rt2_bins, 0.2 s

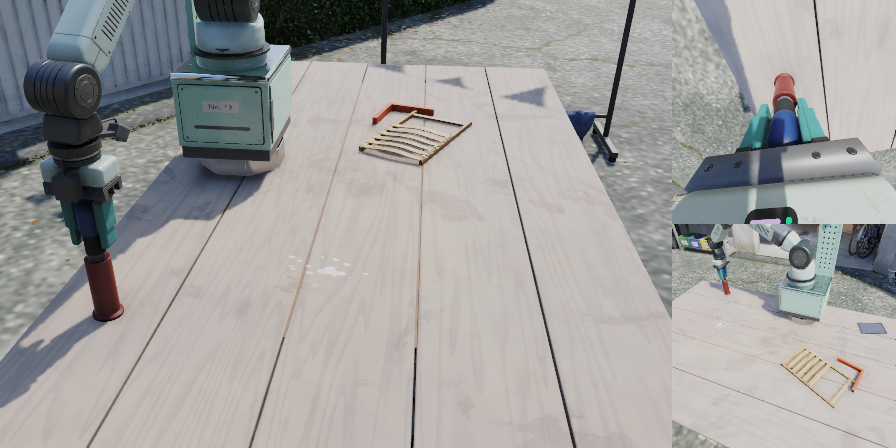R -63 -614 138, 0 0 -100, 99 -10 0, 37. Camera 402 -1425 634, -11 87 -48, 99 13 0

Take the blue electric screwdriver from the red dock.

0 128 128 128 128 128 128 254
